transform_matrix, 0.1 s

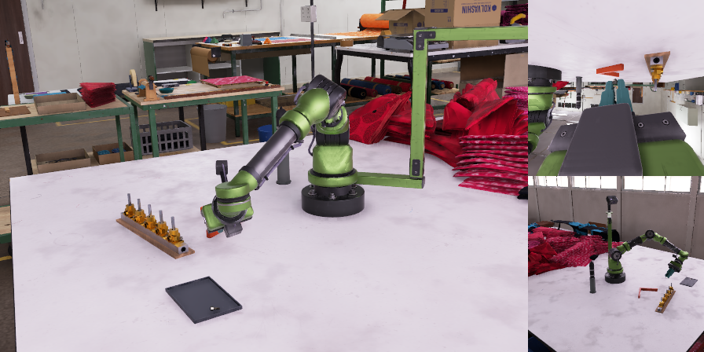R 386 -141 80, -69 -46 -56, 64 -75 -17, 8. Camera 1451 399 540, -89 -36 -29, -37 93 -4
matrix: 0.337 0.643 -0.688 0.386 0.480 -0.746 -0.462 -0.141 -0.810 -0.175 -0.559 0.080; gripper: 0.008

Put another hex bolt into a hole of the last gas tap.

matrix: 0.366 0.635 -0.680 0.388 0.567 -0.731 -0.378 -0.170 -0.737 -0.247 -0.628 0.094; gripper: 0.000
